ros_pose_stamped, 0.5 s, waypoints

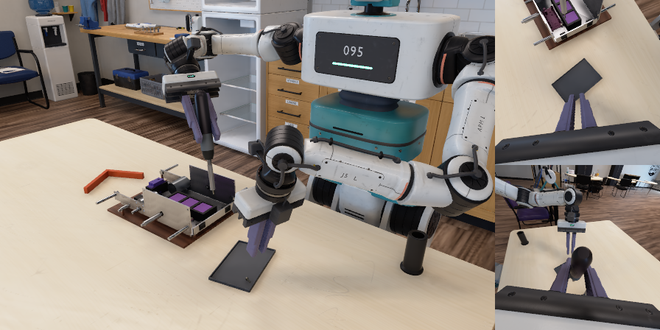R 432 -184 267, 36 73 -58, 90 -44 -1, 30. L 484 4 85, -10 -31 -95, -97 25 2, 12. Base. Camera 990 442 577, -67 -61 -42, -67 74 -1
right_pose: {position: {x: 0.4324, y: -0.1839, z: 0.2673}, orientation: {x: -0.755, y: -0.469, z: -0.388, w: 0.245}}
right_gripper: {position: 0.0296}
left_pose: {position: {x: 0.4840, y: 0.0044, z: 0.0852}, orientation: {x: 0.605, y: -0.779, z: 0.093, w: 0.136}}
left_gripper: {position: 0.0122}
base: {forward: 0.0000, left: 0.0000, turn_left: 0.000}

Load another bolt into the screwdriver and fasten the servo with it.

right_pose: {position: {x: 0.3918, y: -0.3810, z: 0.2554}, orientation: {x: -0.799, y: -0.472, z: -0.321, w: 0.189}}
right_gripper: {position: 0.0000}
left_pose: {position: {x: 0.5032, y: 0.0124, z: 0.0276}, orientation: {x: 0.635, y: -0.772, z: -0.002, w: 0.001}}
base: {forward: -0.0002, left: 0.0000, turn_left: 0.000}
